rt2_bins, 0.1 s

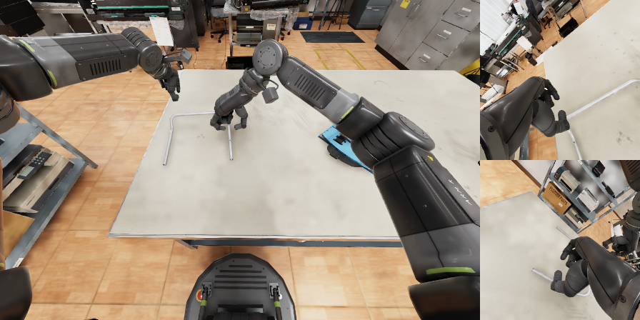R 534 38 892, 0 0 -100, -11 99 0, 14, tips 17 27 106, 18 68 108, 6 43 74, -10 40 66, -21 39 59. L 717 249 892, 0 0 -100, -99 -11 0, 14, tips 18 -26 106, 17 -67 107, 7 -43 74, -10 -40 66, -21 -39 59. Base. Camera 160 2 1250, 58 1 -81, 1 -100 0

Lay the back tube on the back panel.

0 127 129 118 128 128 128 218 128 128 128 128 128 128 128 128 128 128 128 128 128 128 128 127 129 121 128 128 128 217 128 128 128 128 128 128 128 128 128 128 128 128 128 128 128 128 128 128
